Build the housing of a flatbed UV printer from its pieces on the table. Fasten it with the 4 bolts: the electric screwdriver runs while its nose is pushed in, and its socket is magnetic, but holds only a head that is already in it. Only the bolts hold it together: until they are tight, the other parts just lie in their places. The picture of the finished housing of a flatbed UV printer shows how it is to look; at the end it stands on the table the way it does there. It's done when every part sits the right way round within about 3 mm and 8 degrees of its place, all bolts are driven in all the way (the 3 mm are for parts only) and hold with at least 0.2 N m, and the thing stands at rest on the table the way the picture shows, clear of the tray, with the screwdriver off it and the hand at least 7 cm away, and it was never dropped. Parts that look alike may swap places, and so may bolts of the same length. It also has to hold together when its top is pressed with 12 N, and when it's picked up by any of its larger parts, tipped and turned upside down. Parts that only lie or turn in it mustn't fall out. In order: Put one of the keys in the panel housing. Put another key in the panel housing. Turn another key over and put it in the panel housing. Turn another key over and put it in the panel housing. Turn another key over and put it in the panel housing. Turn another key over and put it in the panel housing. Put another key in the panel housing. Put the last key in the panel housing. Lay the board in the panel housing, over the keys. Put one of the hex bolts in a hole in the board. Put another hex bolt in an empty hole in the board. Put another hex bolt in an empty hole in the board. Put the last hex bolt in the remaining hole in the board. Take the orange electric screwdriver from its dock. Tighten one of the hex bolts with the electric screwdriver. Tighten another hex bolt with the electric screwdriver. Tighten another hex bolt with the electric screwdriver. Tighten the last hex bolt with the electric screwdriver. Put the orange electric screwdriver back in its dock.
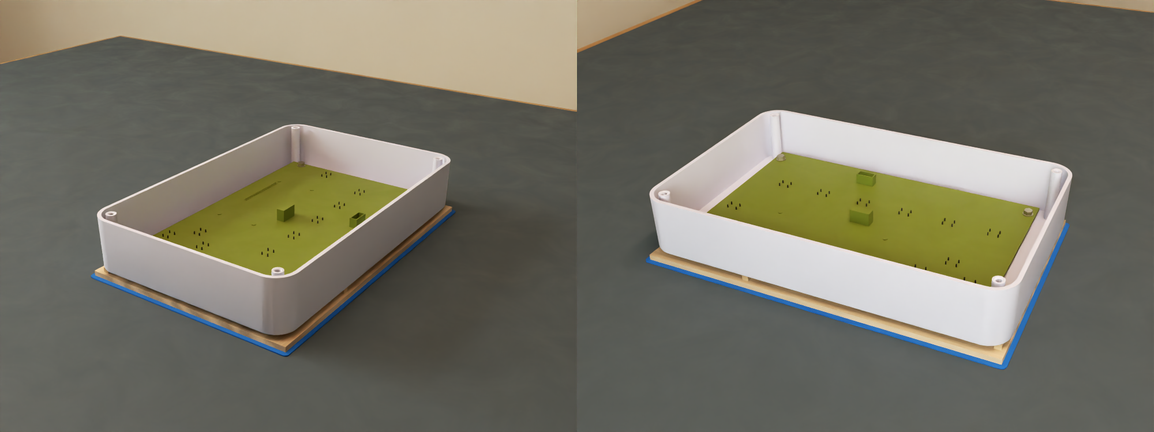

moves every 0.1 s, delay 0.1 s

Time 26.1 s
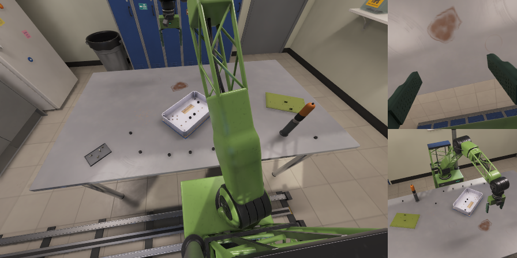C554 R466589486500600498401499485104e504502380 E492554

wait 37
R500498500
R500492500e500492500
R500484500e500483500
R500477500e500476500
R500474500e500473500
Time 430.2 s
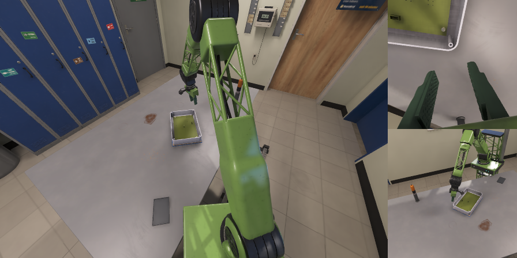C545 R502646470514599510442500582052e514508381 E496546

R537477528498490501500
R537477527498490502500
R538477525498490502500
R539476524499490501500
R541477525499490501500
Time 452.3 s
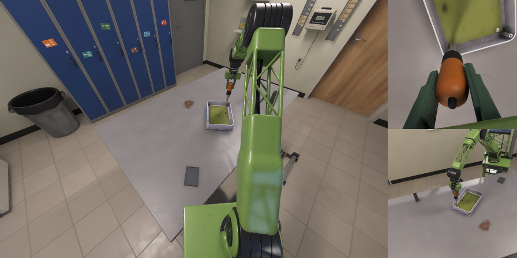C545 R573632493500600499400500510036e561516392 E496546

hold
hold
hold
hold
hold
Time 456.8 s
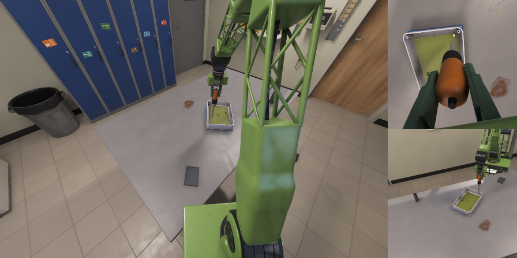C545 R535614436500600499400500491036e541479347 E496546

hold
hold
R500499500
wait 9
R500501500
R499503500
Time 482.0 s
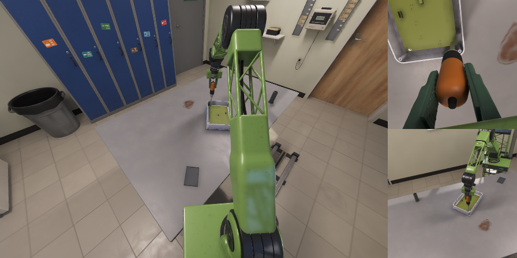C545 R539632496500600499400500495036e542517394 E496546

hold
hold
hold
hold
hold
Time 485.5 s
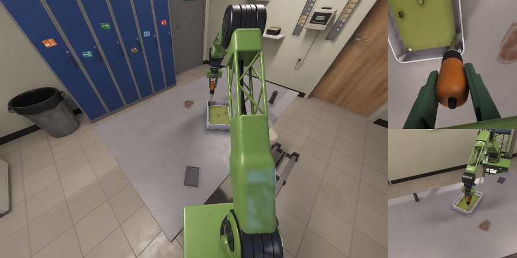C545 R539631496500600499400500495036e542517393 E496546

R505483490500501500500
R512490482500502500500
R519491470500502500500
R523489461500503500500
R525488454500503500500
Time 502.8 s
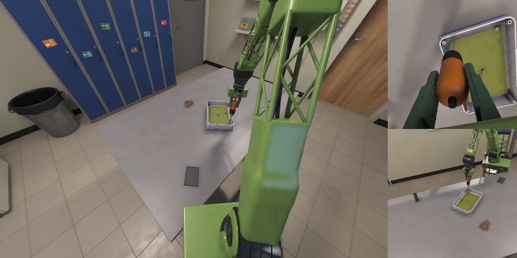C545 R568631431500600498401500511036e558483354 E496546

R499486500
R492486501501498499500
R483491503500497500500
R470495505500495500500
R460496505500493500500
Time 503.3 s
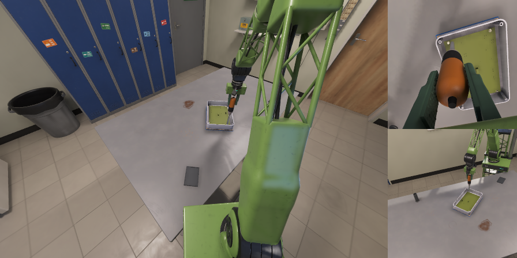C545 R563627432501600499400501508036e555482351 E496546

R453497504500492500500
R452497504500492501500
R455497502500493501500
R461499500500494500500
R473501499500495500500
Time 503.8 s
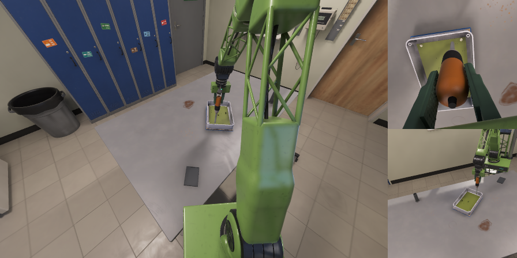C545 R539626434501600499400501494036e544482352 E496546

R486502500
R495501500
hold
hold
hold
hold
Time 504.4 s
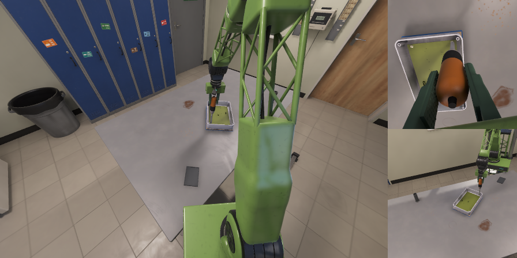C545 R533626434501600499400500491036e539482352 E496546

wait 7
R501502500
R501507501
R501509501
R501506501
R501502500
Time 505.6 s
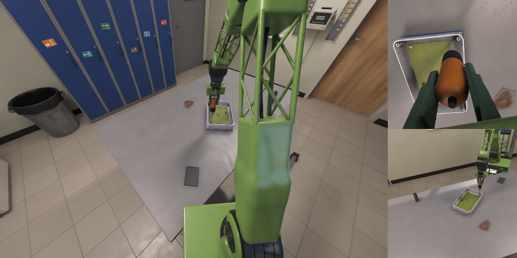C545 R534629434501600499400500491036e539483354 E496546

R500501500
hold
R500500500
R500500500
R499500499
hold
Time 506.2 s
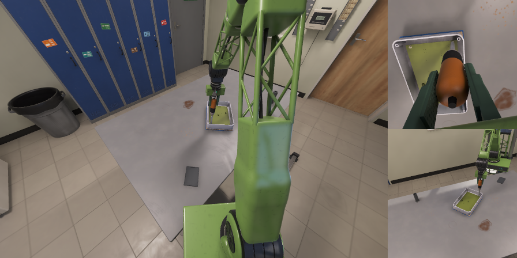C545 R534630434501600499400500491036e539484355 E496546

R500501498
hold
R501501499
R501501501
R501501501
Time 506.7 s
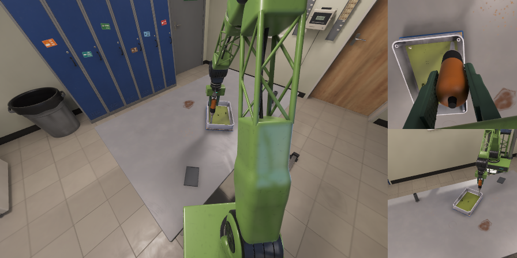C545 R534630434500600499400500491036e540484355 E496546

R501502501
R500502500
R499502500
R499502500
hold
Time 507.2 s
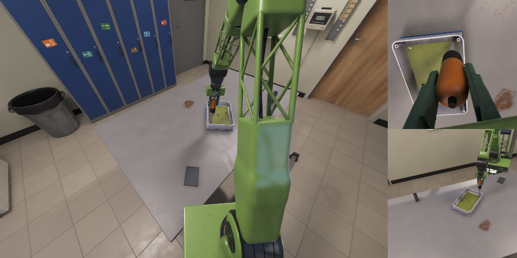C545 R534631434500600498400500491036e539484355 E496546

R500501501
R500500501
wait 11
R500500500
R500501500
R500502500
R500504500
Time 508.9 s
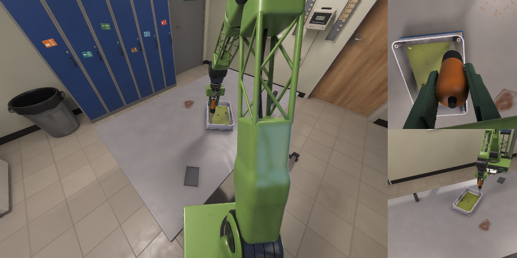C545 R534631434501600498400500491036e539484356 E496546

R500504500
hold
hold
hold
R500503500
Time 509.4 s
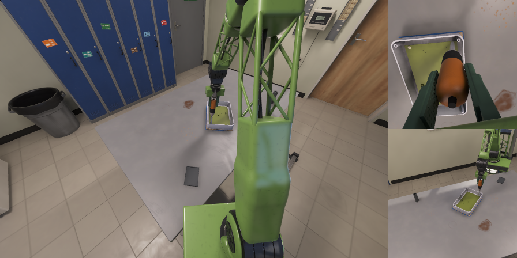C545 R534632434501600499401500490036e539484356 E496546

hold
hold
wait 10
R500502500
R500501500
R500499500
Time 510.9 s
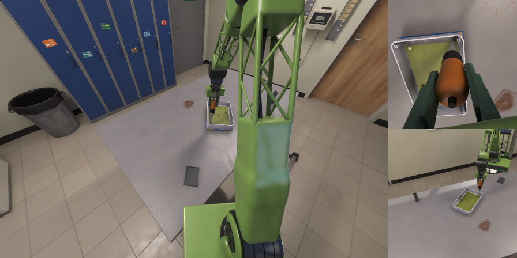C545 R534632434501600499400500491036e539484356 E496546

R500497500
R500493500
R501487501
R503484505
R507490514500501500500
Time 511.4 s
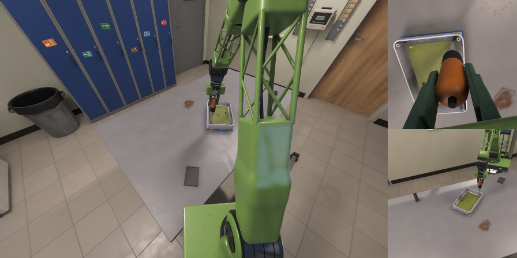C545 R534629434500600498400500491036e540483354 E496546

R512496525500502500500
R517498535500503500500
R520497541500504500500
R524499544500504500500
R527500544501504500500
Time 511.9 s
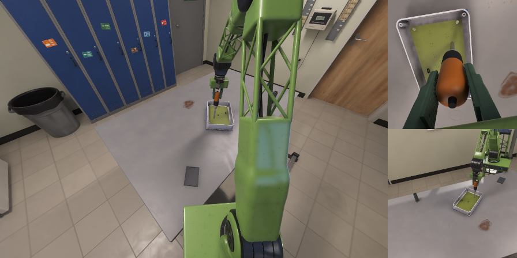C545 R542626451500600498400500496036e543488361 E496546

R528499543501504500500
R528499542500504500500
R529499543501504500500
R530499543501504500500
R531498543501503500500
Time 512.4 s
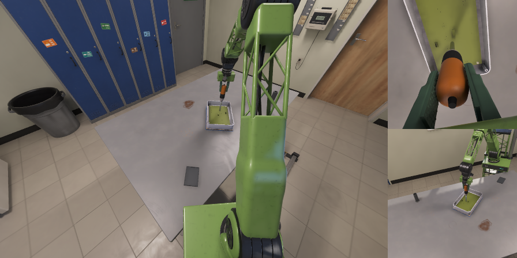C545 R557626474500600498400500503036e551499376 E496546

R531498540500503500500
R530498535500504500500
R525499527
R516501516501502500500
R507502508
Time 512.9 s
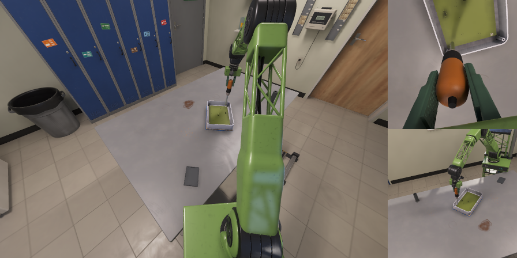C545 R572625492499600498400499508036e560512388 E496546

hold
hold
hold
R500499500
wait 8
R500504500
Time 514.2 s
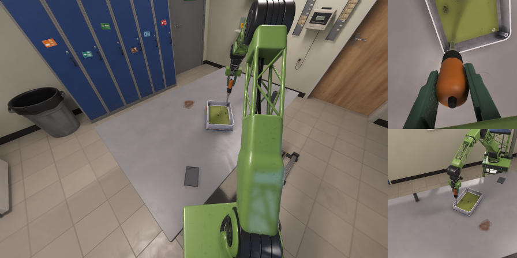C545 R573626493499600499400500509036e561514390 E496546

R501510501
R501510502
R500505501
R499501499
hold
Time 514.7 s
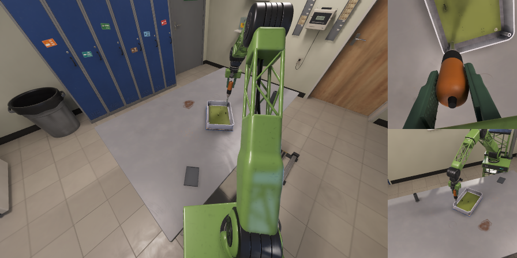C545 R573630494499600499400500509036e561515391 E496546

R500500500
R500500501
hold
hold
R500500499
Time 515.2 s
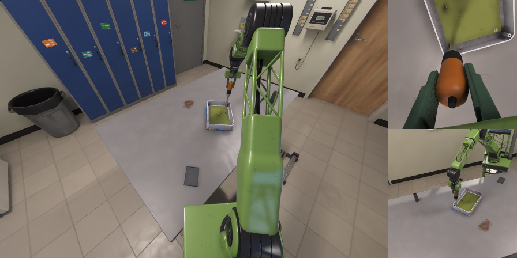C545 R573630494499600498400500509036e561516392 E496546

hold
R501501499
R501502500
R501502500
R501503501
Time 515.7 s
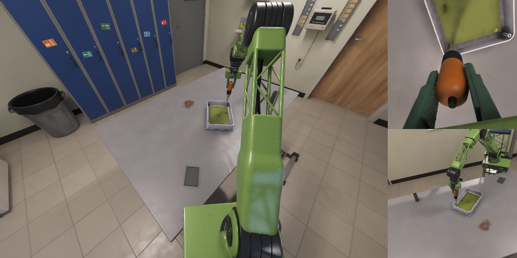C545 R573631493499600499400499509036e561515391 E496546

hold
R500503501
R499503500
hold
hold
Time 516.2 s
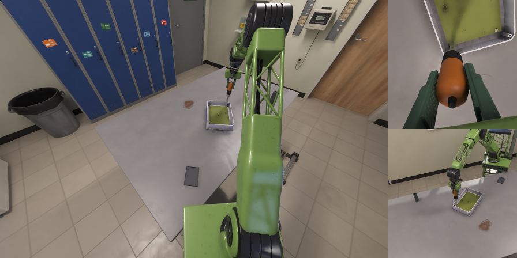C545 R573631493499600498400499509036e562516392 E496546

R500499500
hold
hold
hold
hold
